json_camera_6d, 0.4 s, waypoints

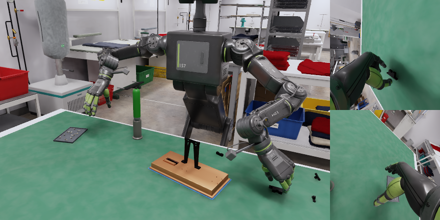R -291 -3 1190, -1 94 35, -46 31 -83, 96, tips 15 -12 123, 21 106 124, 4 106 125, -13 107 122, -28 104 102. L 366 240 849, 34 68 65, -49 -47 74, 25, tips 15 -19 125, 15 -74 125, 6 -43 74, -10 -40 66, -22 -39 60. Base. Camera 562, 1 -93 -36
{"right": {"position": [-0.291, -0.003, 1.190], "rotation": [0.889, 0.171, -0.424, -0.457, 0.309, -0.834], "gripper": 0.096, "thumb": [0.015, -0.012, 0.123], "index": [0.021, 0.106, 0.124], "middle": [0.004, 0.106, 0.125], "ring": [-0.013, 0.107, 0.122], "little": [-0.028, 0.104, 0.102]}, "left": {"position": [0.366, 0.240, 0.849], "rotation": [-0.803, 0.571, -0.171, -0.489, -0.467, 0.737], "gripper": 0.025, "thumb": [0.015, -0.019, 0.125], "index": [0.015, -0.074, 0.125], "middle": [0.006, -0.043, 0.074], "ring": [-0.010, -0.040, 0.066], "little": [-0.022, -0.039, 0.060]}, "base": [0.000, 0.000, 0.000]}

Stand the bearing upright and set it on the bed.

{"right": {"position": [-0.291, -0.003, 1.190], "rotation": [0.889, 0.171, -0.424, -0.457, 0.309, -0.834], "gripper": 0.096, "thumb": [0.015, -0.012, 0.123], "index": [0.021, 0.106, 0.124], "middle": [0.004, 0.106, 0.125], "ring": [-0.013, 0.107, 0.122], "little": [-0.028, 0.104, 0.102]}, "left": {"position": [0.365, 0.242, 0.846], "rotation": [-0.459, 0.816, -0.350, -0.830, -0.253, 0.497], "gripper": 0.023, "thumb": [0.015, -0.019, 0.124], "index": [0.016, -0.074, 0.125], "middle": [0.006, -0.043, 0.075], "ring": [-0.010, -0.040, 0.067], "little": [-0.021, -0.039, 0.060]}, "base": [0.000, 0.000, 0.000]}
